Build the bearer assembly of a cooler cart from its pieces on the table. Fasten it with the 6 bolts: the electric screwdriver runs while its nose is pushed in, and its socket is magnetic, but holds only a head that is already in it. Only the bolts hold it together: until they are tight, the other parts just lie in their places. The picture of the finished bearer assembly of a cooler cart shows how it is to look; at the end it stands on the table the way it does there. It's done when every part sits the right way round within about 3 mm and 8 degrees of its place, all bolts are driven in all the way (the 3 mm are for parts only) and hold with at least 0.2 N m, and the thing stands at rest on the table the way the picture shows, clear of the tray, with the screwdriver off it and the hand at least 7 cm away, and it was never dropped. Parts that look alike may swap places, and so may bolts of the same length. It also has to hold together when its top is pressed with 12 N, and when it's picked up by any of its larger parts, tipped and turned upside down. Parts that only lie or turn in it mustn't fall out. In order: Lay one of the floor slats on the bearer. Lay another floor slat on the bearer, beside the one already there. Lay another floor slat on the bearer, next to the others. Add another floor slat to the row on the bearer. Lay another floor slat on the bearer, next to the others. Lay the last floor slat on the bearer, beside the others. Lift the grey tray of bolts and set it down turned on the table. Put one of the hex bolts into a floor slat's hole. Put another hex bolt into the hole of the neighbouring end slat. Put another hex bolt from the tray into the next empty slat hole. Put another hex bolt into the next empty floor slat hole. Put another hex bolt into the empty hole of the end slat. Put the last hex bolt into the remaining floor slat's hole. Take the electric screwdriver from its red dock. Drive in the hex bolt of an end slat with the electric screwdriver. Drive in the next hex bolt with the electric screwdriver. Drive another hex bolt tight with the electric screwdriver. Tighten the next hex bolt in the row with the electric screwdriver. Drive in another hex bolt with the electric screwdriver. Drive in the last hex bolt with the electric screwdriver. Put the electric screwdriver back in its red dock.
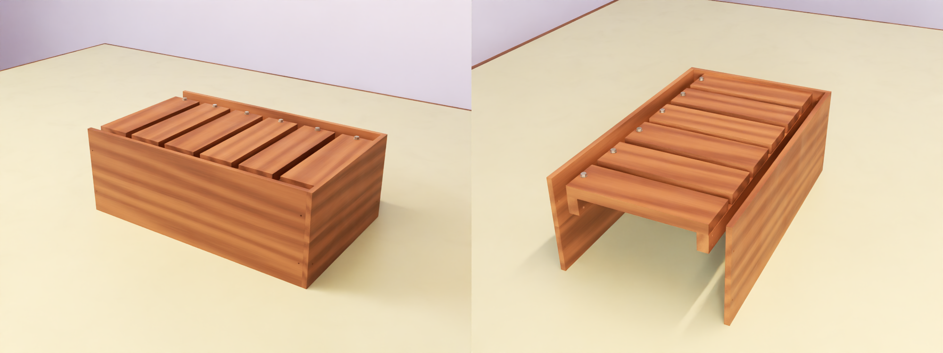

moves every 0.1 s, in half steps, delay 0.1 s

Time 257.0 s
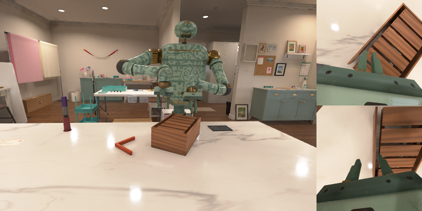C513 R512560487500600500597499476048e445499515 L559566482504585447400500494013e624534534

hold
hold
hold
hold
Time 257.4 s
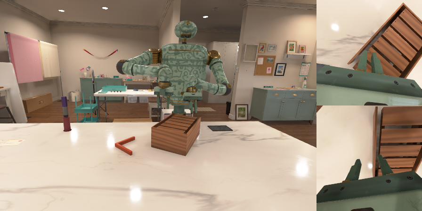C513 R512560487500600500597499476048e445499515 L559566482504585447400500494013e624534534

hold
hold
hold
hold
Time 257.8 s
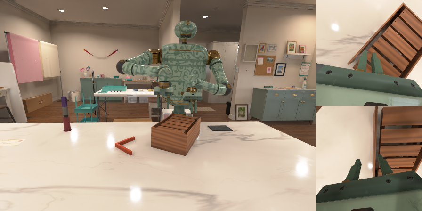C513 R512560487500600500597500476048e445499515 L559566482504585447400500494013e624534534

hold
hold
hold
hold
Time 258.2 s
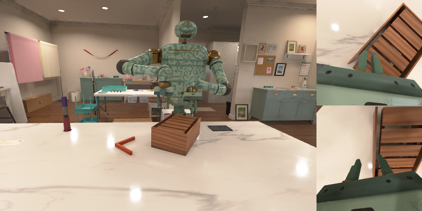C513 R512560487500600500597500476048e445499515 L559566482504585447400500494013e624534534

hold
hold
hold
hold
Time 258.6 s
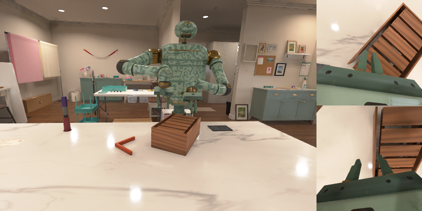C513 R512560487500600500597499476048e445499515 L559566482504585447400500494013e624534534

hold
hold
hold
hold
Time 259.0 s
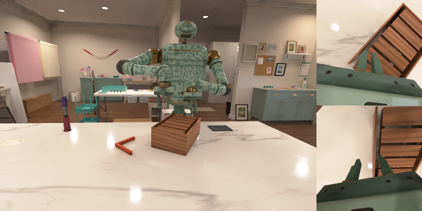C513 R512560487500600500597499476048e445499515 L559566482504585447400500494013e624534534

hold
hold
hold
hold
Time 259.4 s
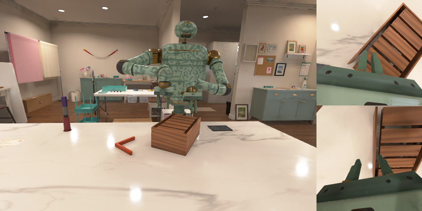C513 R512560487500600500597499476048e445499515 L559566482504585447400500494013e624534534

hold
hold
hold
hold
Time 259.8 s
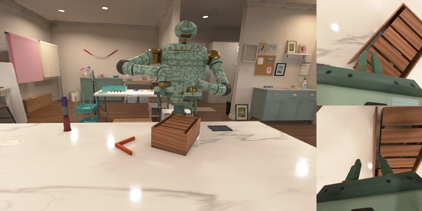C513 R512560487500600500597500476048e445499515 L559566482504585447400500494013e624534534

hold
hold
hold
hold
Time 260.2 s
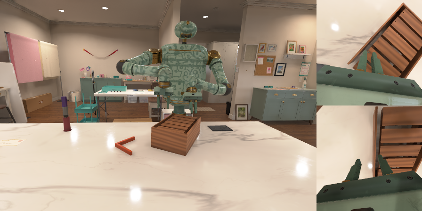C513 R512560487500600500597499476048e445499515 L559566482504585447400500494013e624534534

hold
hold
hold
hold
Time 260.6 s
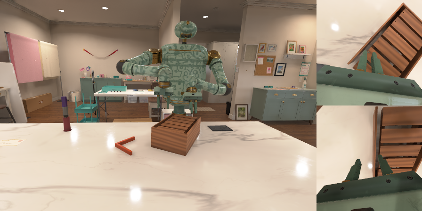C513 R512560487500600500597499476048e445499515 L559566482504585447400500494013e624534534

hold
hold
hold
hold
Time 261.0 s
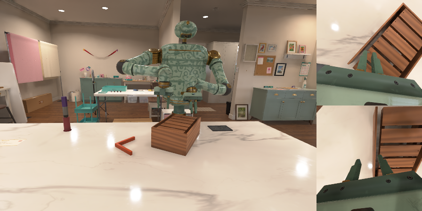C513 R512560487500600500597500476048e445499515 L559566482504585447400500494013e624534534

hold
L502498501
L505498504501500503500
L512498507506498507509
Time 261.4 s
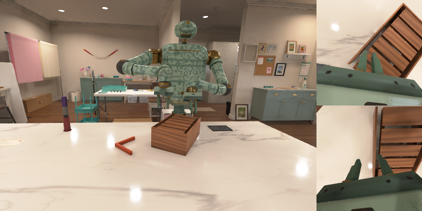C513 R512560487500600500597499476048e445499515 L559566482503585448400500494013e624534534

L525502514514494514500
L539506521520490521500
L552512531529486530500
L564518540538482536500
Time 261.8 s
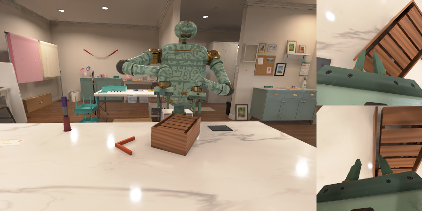C513 R512560487501600500597499476048e445499515 L567567487493592460402486486022e634535538

L573522545543480538500
L578522547546478537500
L578522547549478534500
L578522547554478532500
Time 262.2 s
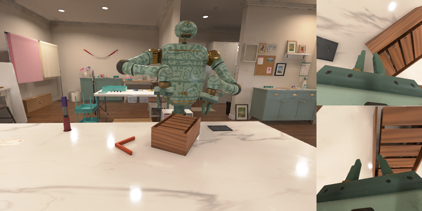C513 R512560487501600500597499476048e445499515 L583571496471595489412469463022e651534549

L579522546557478531500
L581518544558478527500
L581518544558480522500
L582518543559482519500
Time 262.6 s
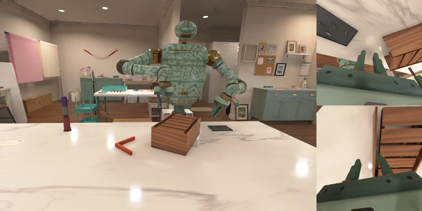C513 R512560487500600500597499476048e445499515 L600574505452585520426473438022e663528556

L578520541558484516500
L571526538554486515500
L557540531543490510500
L541552522532494506500
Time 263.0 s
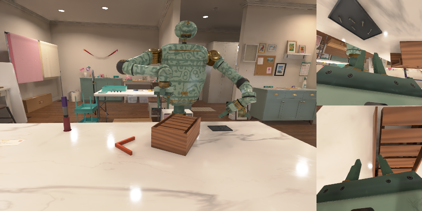C513 R512560487500600500597500476048e445499515 L615580512440567544435492424022e666525555

L525560514519498501500
L512562507509500499500e464528488
L503552503
L499540502500500500500
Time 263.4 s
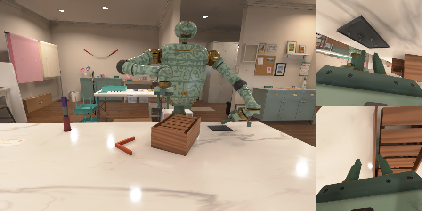C513 R512560487500600500597500476048e445499515 L618593514439561550436499423022e659530552

L499524502
L499514502
hold
hold
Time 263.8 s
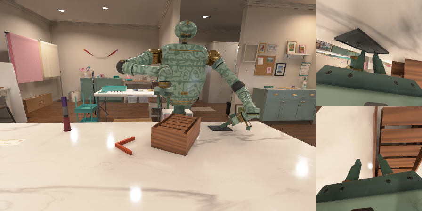C513 R512560487500600500597500476048e445499515 L618596514439562549436499423022e657531552

hold
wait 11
L500500500500500500490
hold
L499504502
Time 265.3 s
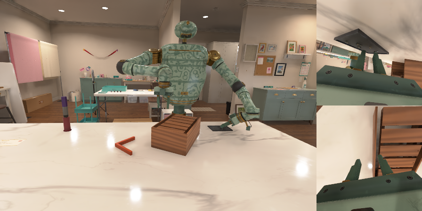C513 R512560487500600500597500476048e445499515 L618597514439562549436499423012e657531552

L501506503
L501508503
L500510500
L499512502
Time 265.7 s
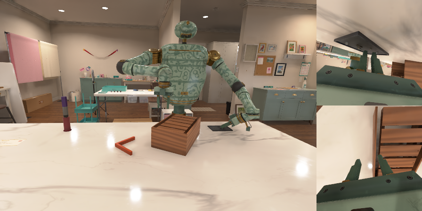C513 R512560487500600500597500476048e445499515 L618598514439562549436499423012e656532551

L499510502
L499508502
L500504500
hold
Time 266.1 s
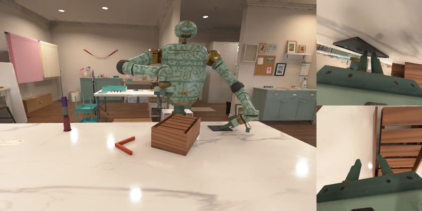C513 R512560487500600500597500476048e445499515 L618600515439562549436499423012e655532551

hold
L500500500500500500488
hold
hold
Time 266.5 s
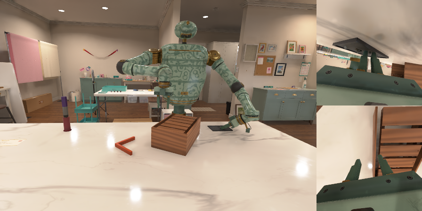C513 R512560487500600500597500476048e445499515 L618600514439562550436499423006e655532551

hold
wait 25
L499496502
L499490502
L498478499498500499500
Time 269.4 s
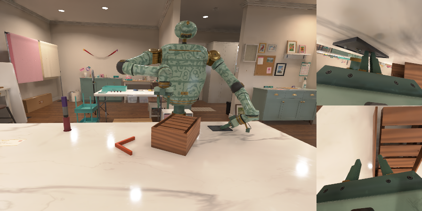C513 R512560487500600500597500476048e445499515 L618599515439562549436499423006e655532551

L496466499496500499500
L491450496494502500500
L485436494489502500500
L478424491482504497500
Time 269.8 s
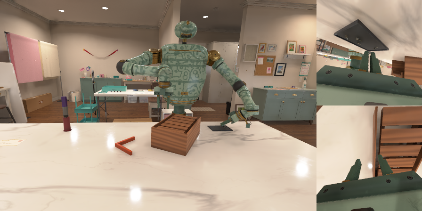C513 R512560487500600500597500476048e445499515 L616589514440565546436495424006e662529554

L469416490476506495500
L462418487470506495500
L453424482464508493500e517486511
L448438478459512490500
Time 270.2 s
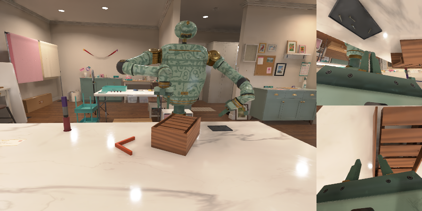C513 R512560487500600500597500476048e445499515 L608573511446577534431483429006e669524558

L441454475454514486500
L437472474449516482500
L434486470446520479500e466526483
L431494469447520475500
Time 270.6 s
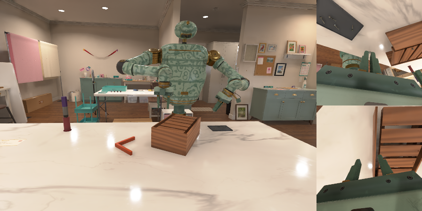C513 R512560487500600500597500476048e445499515 L595566506460591508420470448006e665526555

L431500469448520473500
L429502468448522469500
L429502468449524465500e422534463
L431502469452522462500
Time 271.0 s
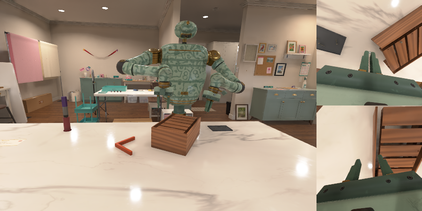C513 R512560487500600500597500476048e445499515 L580567499480595478407474473006e651533547

L434500472456520459500
L441502475462518464500
L452506481471514470500
L466510489479510477500
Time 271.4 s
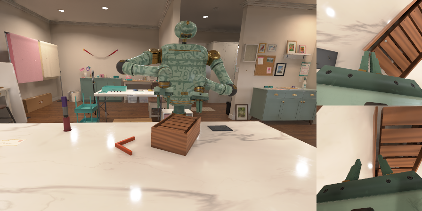C513 R512560487500600500597500476048e445499515 L568568494500589454401495490006e635537541

L479512492487508484500
L491512496494504493500
L498512499
L501508503500500500500
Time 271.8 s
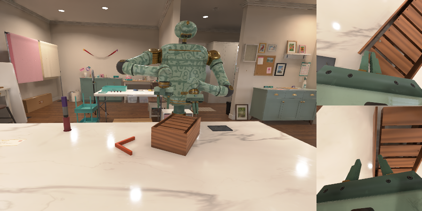C513 R512560487500600500597500476048e445499515 L565571493504585448400501494006e631537540

hold
hold
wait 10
L500500500499500497500
hold
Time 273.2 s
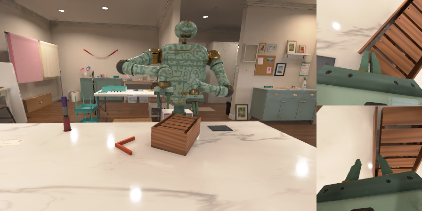C513 R512560487500600500597500476048e445499515 L565571493505585448400502494006e631537540

L499502502500500496500
L499504504500500496500
L499506502
L500506500
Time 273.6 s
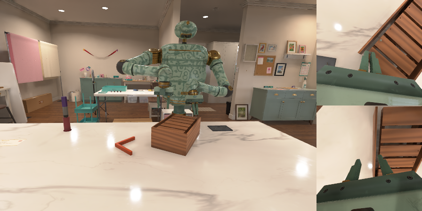C513 R512560487500600500597500476048e445499515 L565572493507585448400504494006e630538540

L500504500
L499504502
hold
hold
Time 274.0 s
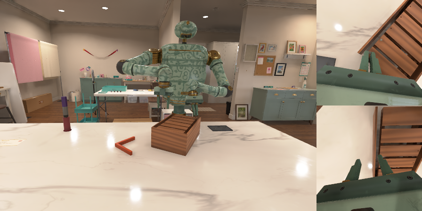C513 R512560487500600500597500476048e445499515 L565573493507585448400504494006e630538540

hold
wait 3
L500500500
L500502500
L500504500
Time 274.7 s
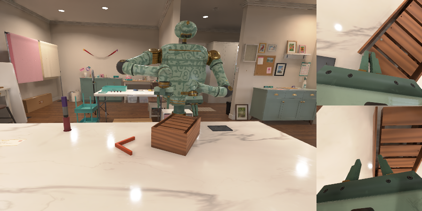C513 R512560487500600500597499476048e445499515 L565573493507585448400504494006e630538540

L499502502500500500514
L499500502500500500507
hold
L502500501
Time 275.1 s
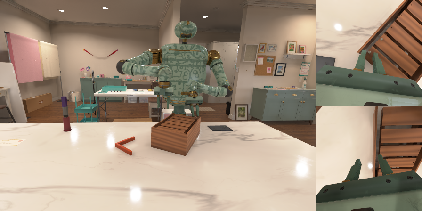C513 R512560487500600500597499476048e445499515 L564574493507585448400504494020e630538541

hold
hold
hold
hold
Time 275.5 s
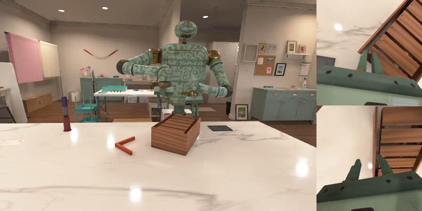C513 R512560487500600500597500476048e445499515 L565574493507585448400504494013e630538541

L500498500
L500492500
L499484502
L499474504
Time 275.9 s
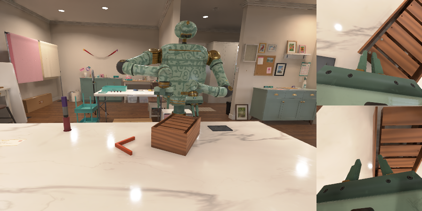C513 R512560487500600500597500476048e445499515 L565573493507585448400504494013e630538541

L500468504
L500468504e493498495
L499474504
L500486500
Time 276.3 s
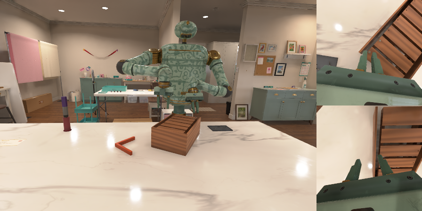C513 R512560487500600500597499476048e445499515 L565567494507585448400504494013e628538540

hold
hold
hold
hold
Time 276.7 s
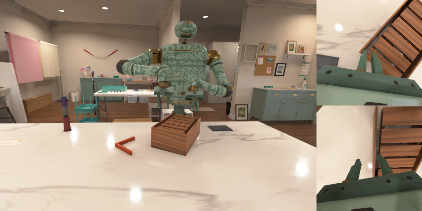C513 R512560487500600500597500476048e445499515 L565566494507585448400504494013e628538540

hold
hold
hold
hold
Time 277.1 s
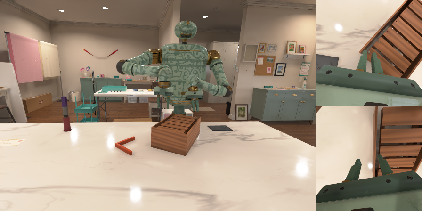C513 R512560487500600500597500476048e445499515 L565566494507585448400504494013e628538540

hold
hold
hold
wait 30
L503498503501500503500
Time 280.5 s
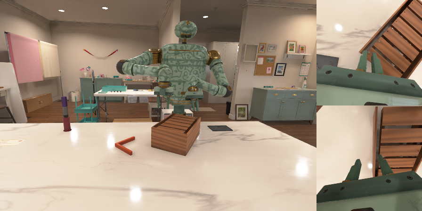C513 R512560487500600500597500476048e445499515 L565566494507585448400504494013e628538540

L507498505502498505509
L517504511508492514500
L530512518512486524500
L543520527517480534500
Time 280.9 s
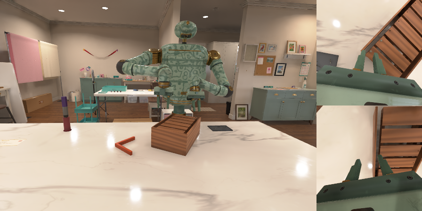C513 R512560487501600500597499476048e445499515 L568567496501588452401495488022e634539543

L556530532524476544500
L561536536529472548500
L564540540532470551500
L566540540537468549500
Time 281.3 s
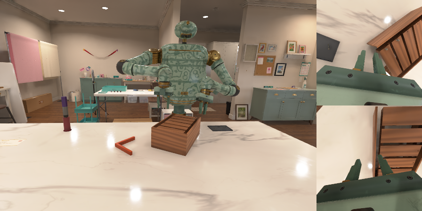C513 R512560487501600500597499476048e445499515 L580574504478592469413467465022e653537557

L568538541540468546500
L568538541544470543500
L568538541547472540500
L570538542550472537500
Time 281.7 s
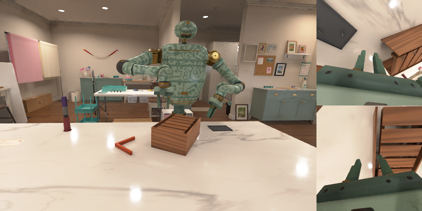C513 R512560487501600500597499476048e445499515 L595581512453588490437459435022e668529571

L570536542553472534500
L568534541555474530500
L568534539558476529500
L558530533551480524500
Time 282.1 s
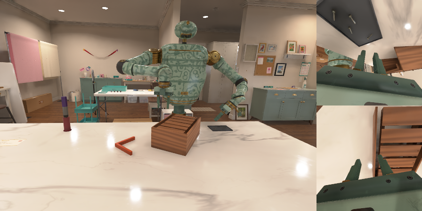C513 R512560487500600500597499476048e445499515 L610589520434574512460479411022e674524576

L549528528542486518500
L534528522532490512500
L522524515522494509500
L510518508512498502500
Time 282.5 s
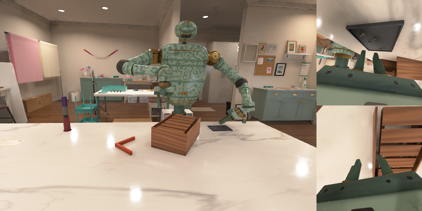C513 R512560487500600500597499476048e445499515 L618595524425562522469497405022e672526574

L503512503504500500500
hold
L500502500
hold
